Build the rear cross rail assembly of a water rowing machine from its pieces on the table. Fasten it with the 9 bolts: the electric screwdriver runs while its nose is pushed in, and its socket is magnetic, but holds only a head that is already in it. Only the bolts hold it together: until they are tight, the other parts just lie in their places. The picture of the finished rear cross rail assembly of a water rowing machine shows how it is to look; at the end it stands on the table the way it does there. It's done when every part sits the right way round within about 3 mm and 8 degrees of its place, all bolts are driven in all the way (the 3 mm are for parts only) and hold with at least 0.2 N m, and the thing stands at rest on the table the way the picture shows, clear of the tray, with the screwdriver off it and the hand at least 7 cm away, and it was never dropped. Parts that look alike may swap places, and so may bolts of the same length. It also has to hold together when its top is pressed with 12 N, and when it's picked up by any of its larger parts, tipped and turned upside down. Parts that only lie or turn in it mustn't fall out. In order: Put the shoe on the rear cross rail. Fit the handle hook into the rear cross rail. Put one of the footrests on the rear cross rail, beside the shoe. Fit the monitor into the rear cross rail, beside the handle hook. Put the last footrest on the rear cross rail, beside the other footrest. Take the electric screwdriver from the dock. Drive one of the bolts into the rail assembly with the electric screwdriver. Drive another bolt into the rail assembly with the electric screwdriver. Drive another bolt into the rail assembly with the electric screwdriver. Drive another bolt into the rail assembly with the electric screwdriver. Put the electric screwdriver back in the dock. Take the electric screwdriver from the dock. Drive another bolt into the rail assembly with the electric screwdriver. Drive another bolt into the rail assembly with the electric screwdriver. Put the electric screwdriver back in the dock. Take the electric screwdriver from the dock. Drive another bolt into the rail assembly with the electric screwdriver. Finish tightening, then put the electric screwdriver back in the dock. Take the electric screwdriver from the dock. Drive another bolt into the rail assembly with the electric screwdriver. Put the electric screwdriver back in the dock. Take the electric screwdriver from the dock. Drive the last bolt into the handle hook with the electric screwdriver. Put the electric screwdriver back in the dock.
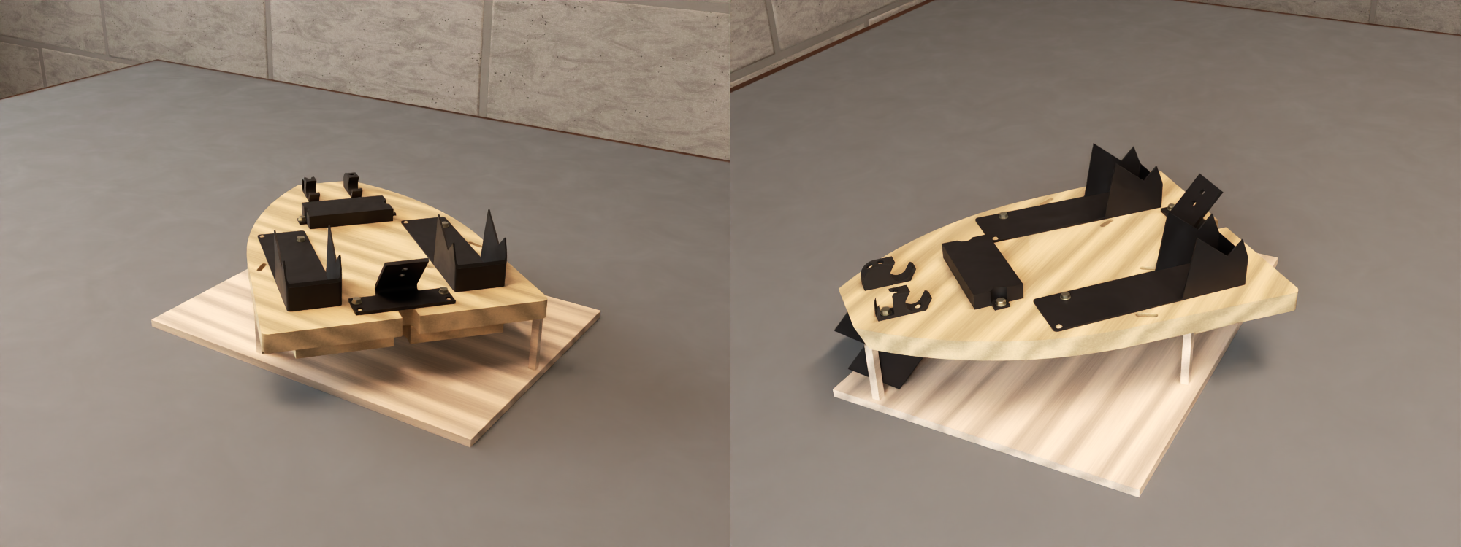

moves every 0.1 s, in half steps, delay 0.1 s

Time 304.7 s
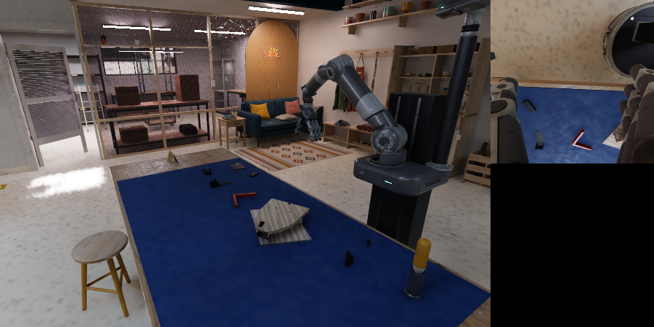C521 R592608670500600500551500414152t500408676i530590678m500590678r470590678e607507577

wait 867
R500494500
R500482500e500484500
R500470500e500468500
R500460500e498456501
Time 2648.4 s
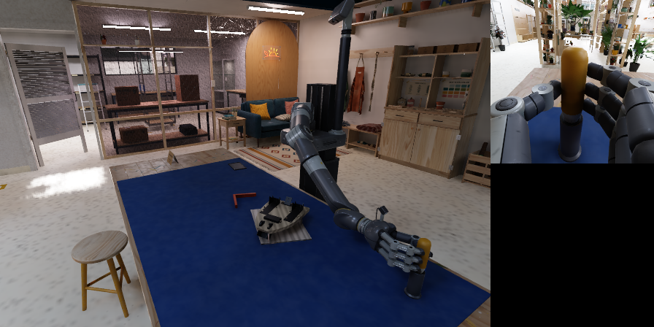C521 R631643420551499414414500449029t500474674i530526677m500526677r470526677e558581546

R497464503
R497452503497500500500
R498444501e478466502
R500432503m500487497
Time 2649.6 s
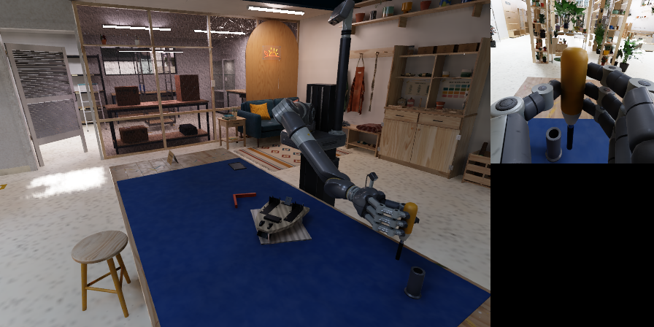C521 R616616426545503411411496454029t500474674i530526677m500526677r470526677e541552552

R416500543506506508500
R418498545506508508500e454456535
R416502549506506508500
R414502553505506506500
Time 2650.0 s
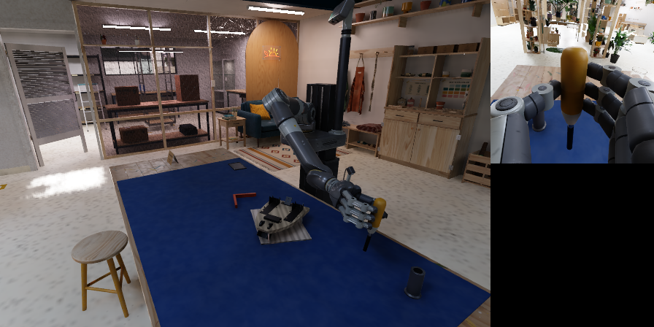C521 R595616437539511409409493460029t500474674i530526677m500526677r470526677e528538562

R414504556507506505500
R419500556507506505500e459466547
R422500557504506505500
R423502558504506505500
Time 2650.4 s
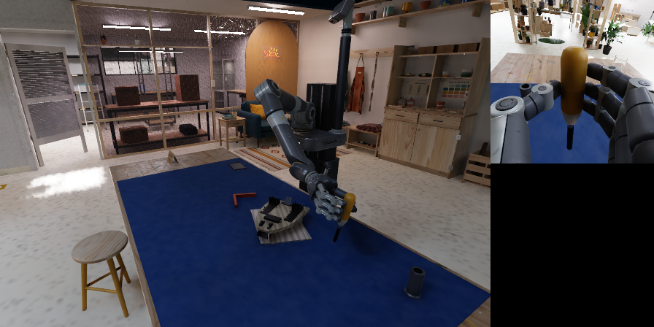C521 R579617448534517408407491464029t500474675i530526677m500526677r470526677e522532570

R423504558507504505500
R425504560507504505500e468472552
R426504564504506505500
R428506567504506505500
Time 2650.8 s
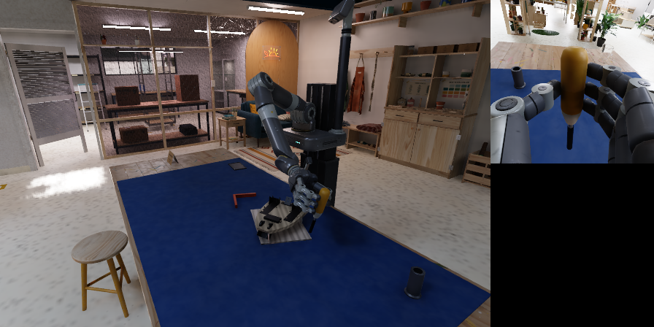C521 R561618461530522407406489467029t500474675i530526677m500526677r470526677e515524581

R433504566505504503500e474476553
R434504568505504503500
R437502568505506503500
R441504570505506503500e484476552
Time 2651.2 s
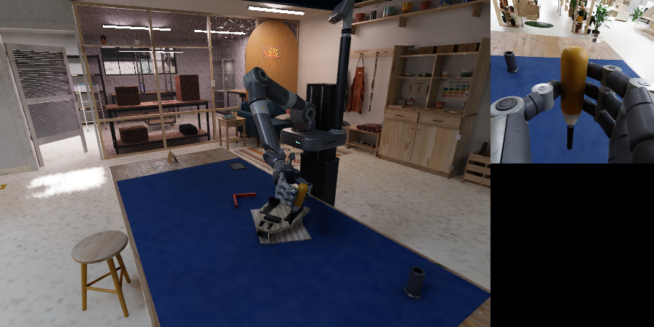C521 R546620476525526407405487471029t500474675i530525677m500526677r470526677e510518592

R442506571505504503500
R441506572505504503500
R443504576505504503500e489480556
R443504578504504505500
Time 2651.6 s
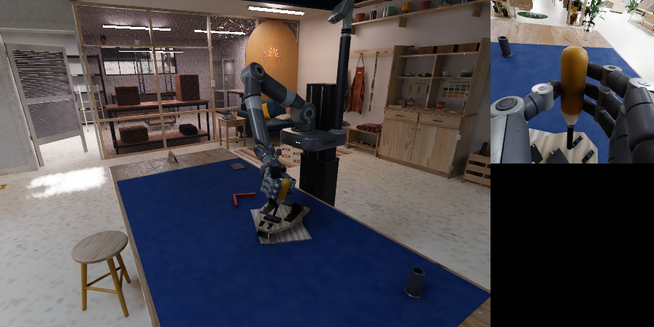C521 R531621494520532407404485475029t500474675i530525677m500526677r470526677e506512607

R440506581505504503500
R443506581505504503500e494482559
R448506582505504503500
R452506584505506503500
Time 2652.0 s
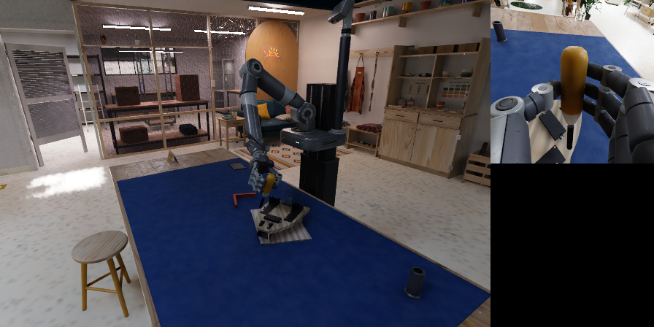C521 R518623512515536408404483478029t500474675i530525677m500526677r470526677e505507620

R454508582505506503500
R454508582505504503500e501488554
R455510584505504503500
R455508587505506503500r500488496
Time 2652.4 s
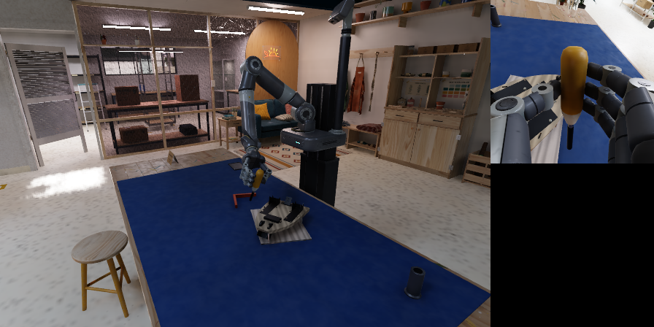C521 R508625531510540409404482481029t500474675i530525677m500526678r470526677e505504632

R459506586507506502500
R464506585507504502500
R465508586505504503500
R465508589505504503500
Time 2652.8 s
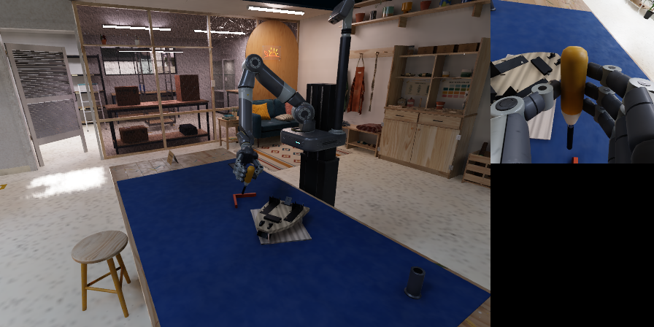C521 R499626551505544411403480484029t500474675i530525677m500526678r470526677e508501642

R466508591505504503500
R469506591508506504500
R471506591508506504500
R474508591507506502500
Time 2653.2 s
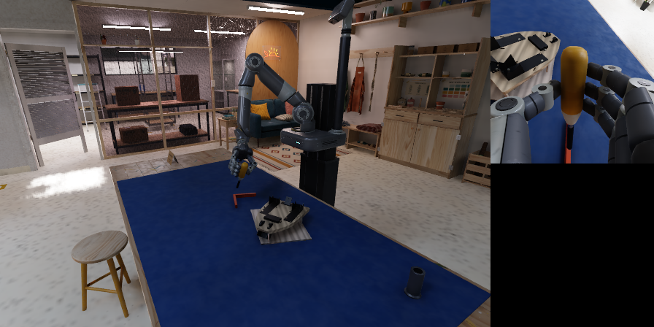C521 R492628569501548412403478487028t500474675i530525677m500525678r470526677e510499649

R474508591507506502500
R474508594507504502500
R477510594508504504500
R477510594508506504500
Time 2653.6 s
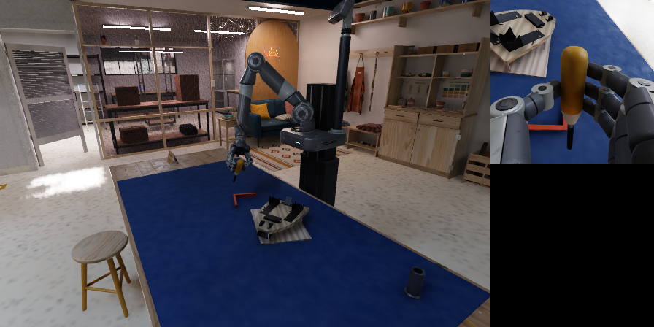C521 R486631592496553416403477490028t500474675i530525677m500525678r470526677e514498659

R480512592508506504500
R483514592508506504500
R487516591508508504500
R490518591508508504500m500487496
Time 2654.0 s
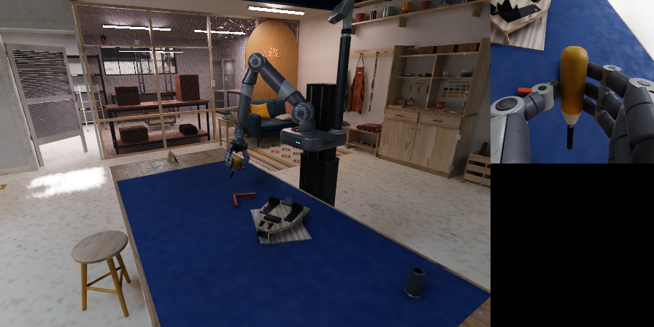C521 R482633611491558419403475493028t500474675i530525677m500525678r470526677e515498665

R491518590510506502500
R493518592510508502500
R494518593510508502500
R498520595513508503500
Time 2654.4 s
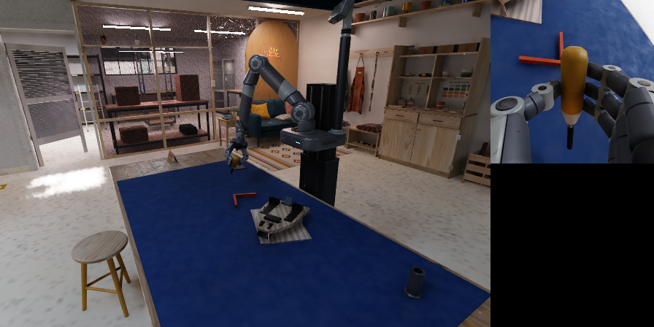C521 R480638634484563424404473498028t500474675i530525677m500525677r470526677e517500674

R500522591513510503500
R501524590513510503500
R502526587514510504500r500488497
R501528582515512503500i500488497
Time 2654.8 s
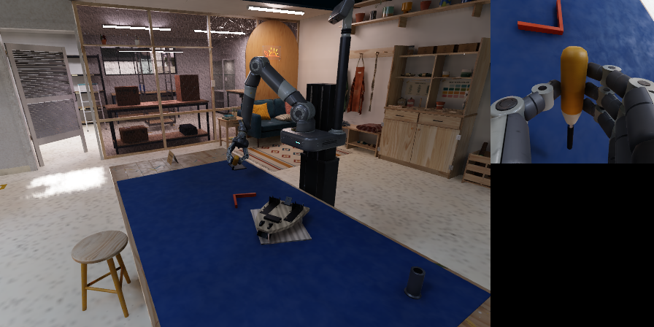C521 R479643652478568430404471502028t500474675i530525677m500525677r470526677e519502679

R501530577515512503500
R500530560513510503500
R500530544510508502500i500488496r500488496
R501524523506504501500
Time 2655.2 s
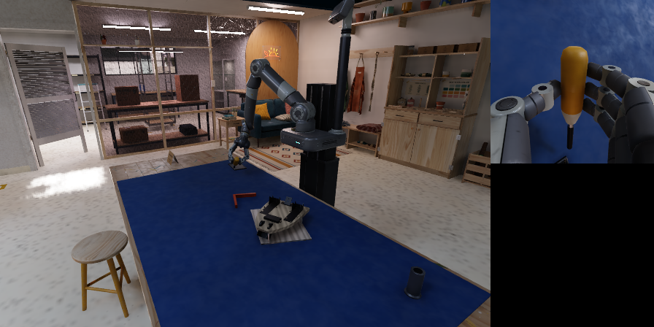C521 R479650669471574440405468507028t500474675i530525678m500525678r470526678e519505685

R502514509
R501506502
R500502500503500500500
hold
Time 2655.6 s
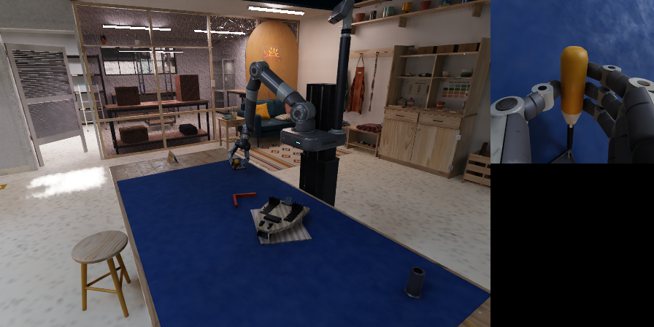C521 R479654672470576442406468507028t500474675i530525678m500525678r470526678e518508687

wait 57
Ri500489497
hold
hold
hold
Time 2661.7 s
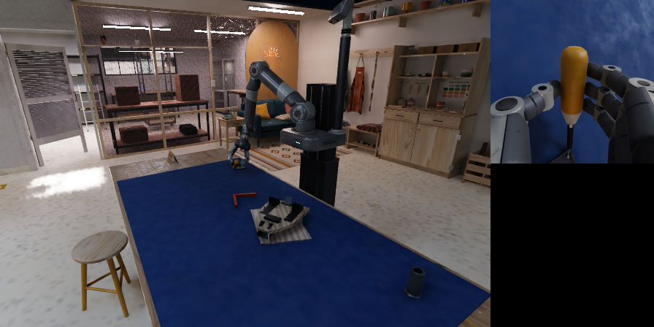C521 R479655672470576442405468507028t500474675i530525678m500525677r470525678e518507687

hold
hold
hold
hold
hold
hold
hold
hold
hold
hold
hold
hold
hold
hold
hold
hold
hold
hold
hold
hold
hold
hold
hold
hold
hold
hold
hold
hold
hold
hold
hold
hold
Rm500487495
hold
hold
hold
hold
hold
hold
hold
Rm500487496
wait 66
R500496500500502500500
R497492500
R493488498500508500500
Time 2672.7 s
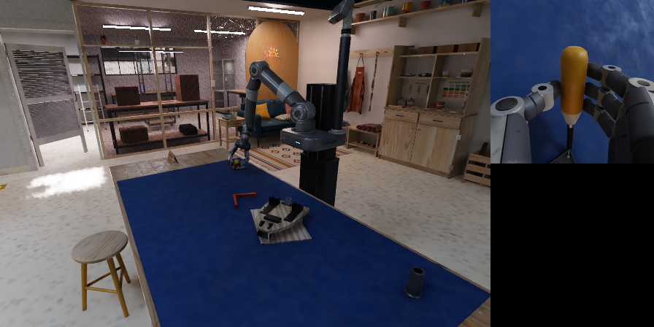C521 R479654672470576443406468508028t500474675i530525678m500525677r470525678e518507686

R486484499502516499500
R479482497502524499500
R472482497502530499500
R467484498503534497500
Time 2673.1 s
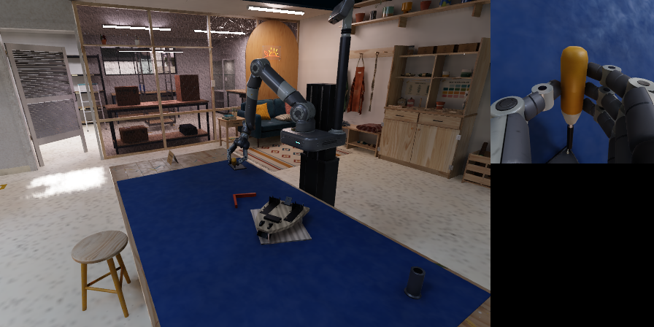C521 R474651672461577449408469524028t500474675i530525678m500525677r470525678e520503683

R464486501505534496500
R466490502506534495500
R465490505506534495500
R467492507505534493500
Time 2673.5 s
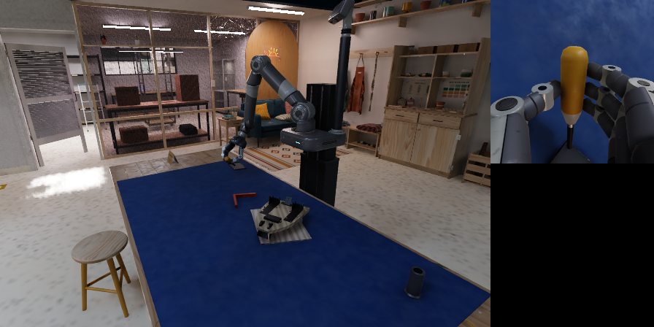C521 R467649673453580462415471544028t500474675i530525678m500525677r470525678e520500678

R464494509505534493500
R463494512505534493500
R464496516505534491500
R464496519505534491500
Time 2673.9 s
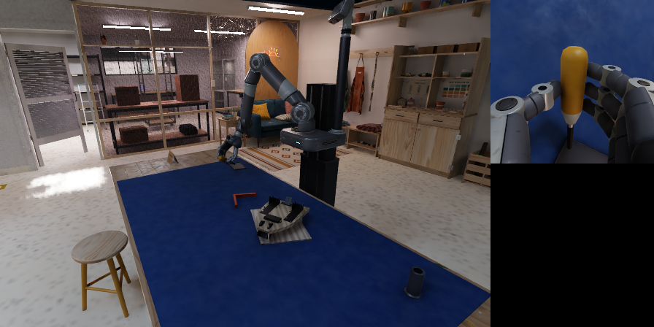C521 R458648676450584479430475566028t500474675i530525678m500525677r470525678e518497668

R464496519505534491500
R468496524504534489500e495498481
R472496529502534490500
R474498532502534490500
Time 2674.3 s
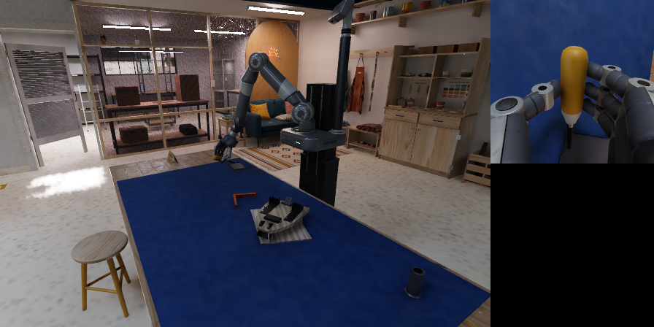C521 R451648682453588494448478582028t500474675i530525678m500525677r470525678e516496664

R474500532502534490500
R479500528501530492500e503506526
R485500526501524494500
R489498527500520497500e497508505
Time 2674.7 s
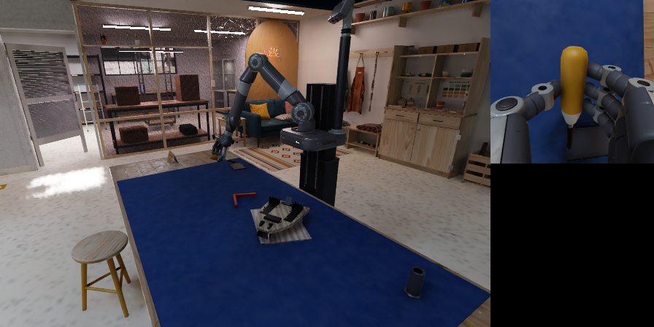C521 R446649689459591504467481592028t500474675i530525678m500525677r470525678e516498667

R488498523499520496500e479508463
R486498527499526493500
R487500534499532493500
R489500540499534496500
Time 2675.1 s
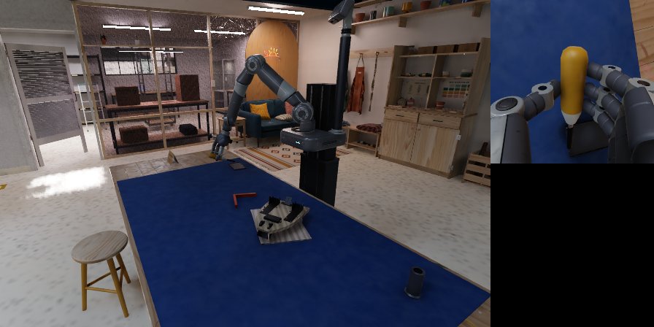C521 R444649695464593510484483597028t500474675i530525678m500525677r470525678e509501655

R491498546499534496500
R495496548499536496500
R497498544500536497500
R502498543502536499500
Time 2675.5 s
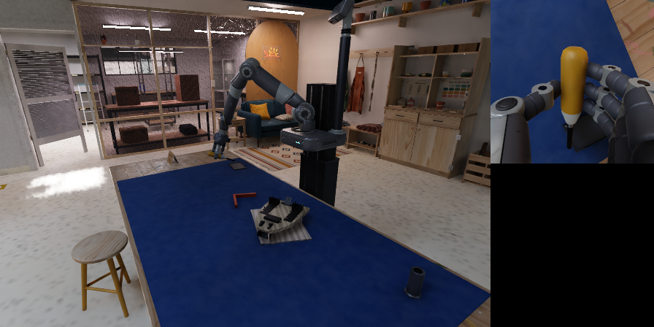C521 R442649704470594517507485599028t500474675i530525678m500525677r470525678e504506646

R506496542502536499500
R510496541503534500500
R512496542504534502500
R517496543503536503500
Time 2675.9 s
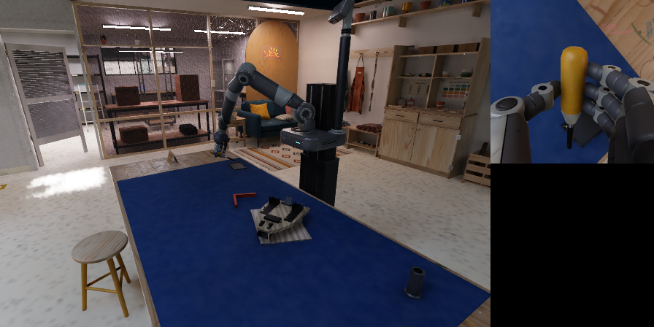C521 R444649714476594525534484593028t500474675i530525678m500525677r470525678e498513639

R518496537503536503500i500488496
R519496536505534503500
R521494535507534502500
R524494532508534504500
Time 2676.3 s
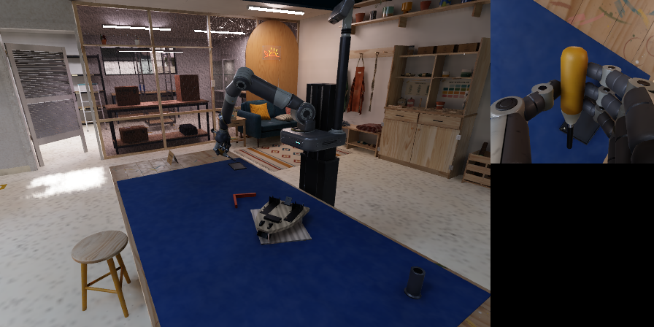C521 R449648724482592534561483578028t500474675i530525678m500525677r470525678e494521632

R524496529510534502500
R526496525510534502500
R526494522510534502500
R528496521508534501500
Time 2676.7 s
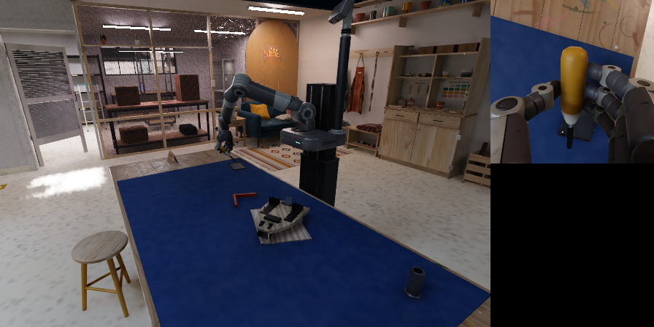C521 R454647729489590543577481560028t500474675i530525678m500525677r470525678e492527626

R529496520510532500500
R528496518510532500500
R530496517510534500500
R530498514510534500500
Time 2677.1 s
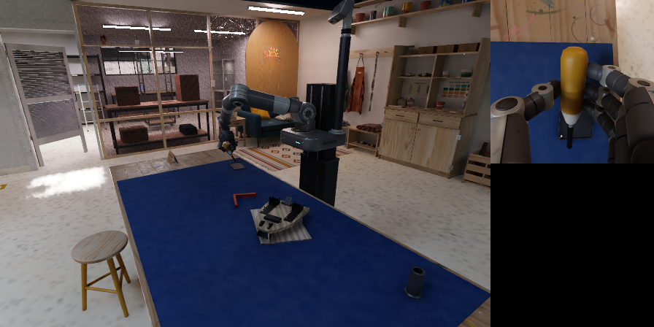C521 R461647734502586551592478533028t500474675i530525678m500525677r470525678e488543616

R530500511510534500500
R532500510509534498500
R532502507507534496500
R531502506507534496500
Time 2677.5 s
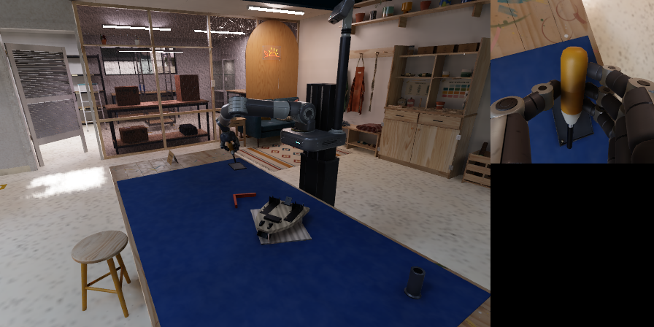C521 R468647736517582554597475507028t500474675i530525678m500525677r470525678e487557612

R531504503506534498500
R533504502504534499500
R531506503503534497500
R530508501503534497500
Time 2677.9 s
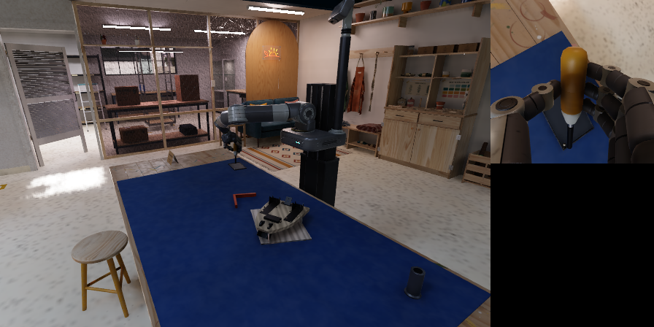C521 R476648737532580550595475480028t500474675i530525678m500525677r470525678e486566613

R527512498502532499500
R522516498502524499500
R516520500500516500500
R510518500499510498500
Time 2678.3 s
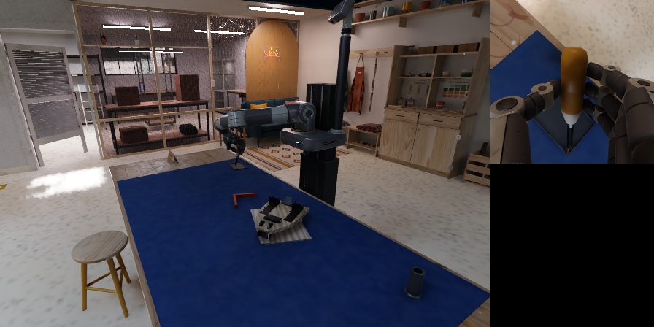C521 R481652737542579544589475462028t500474675i530525678m500525677r470525678e485572617

R504512499
R502508499
hold
hold
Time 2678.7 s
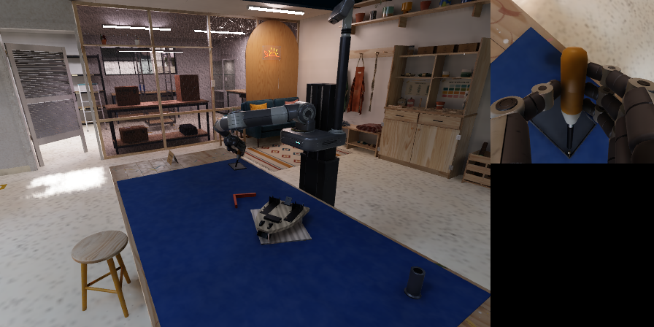C521 R481655737543579543588474460028t500474675i530525678m500525677r470525678e485573618

hold
hold
hold
hold
hold
hold
hold
hold
hold
hold
hold
hold
hold
hold
hold
hold
hold
hold
hold
hold
hold
hold
hold
hold
hold
hold
hold
hold
hold
Ri500489497
hold
hold
hold
hold
hold
hold
hold
hold
hold
hold
hold
hold
hold
hold
hold
hold
hold
hold
hold
hold
hold
hold
hold
Rr500487496
hold
hold
hold
hold
hold
hold
hold
hold
hold
hold
hold
hold
hold
hold
hold
hold
hold
Rm500488496
hold
hold
hold
hold
hold
Ri500488496
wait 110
R500498500501496507500
R499498498501490514500i500489497
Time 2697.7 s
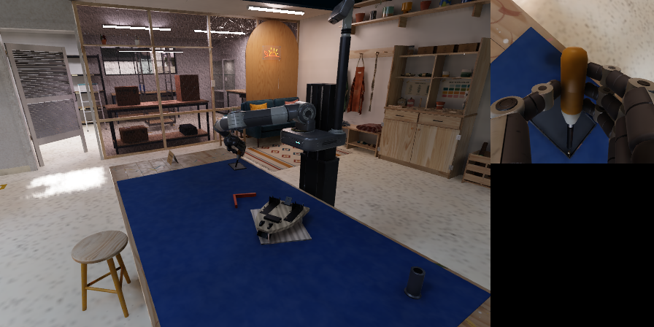C521 R481655737542579544588474461028t500474675i530525678m500525677r470525678e485573618

R500496497504486517500
R500494497505484519500
R501500494503490513500
R497506490
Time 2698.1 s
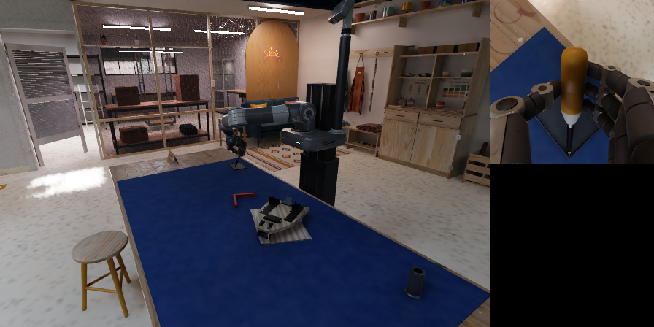C521 R481654736527583549594487469028t500474675i530525678m500525677r470525678e486568612

R495510488
R497510487
R500506490
R499502493
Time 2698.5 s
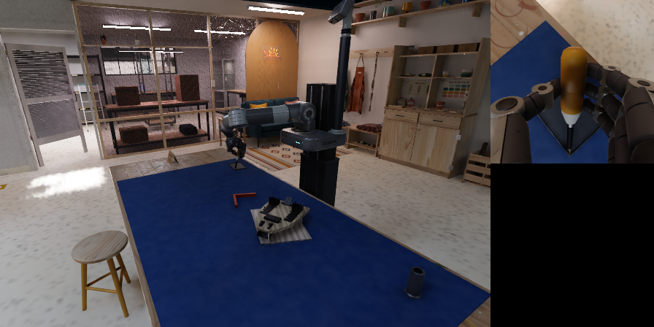C521 R480657734527583550595488470028t500474675i530525678m500525677r470525678e487569610

R499500493
hold
R500498497i500488496
R500500497
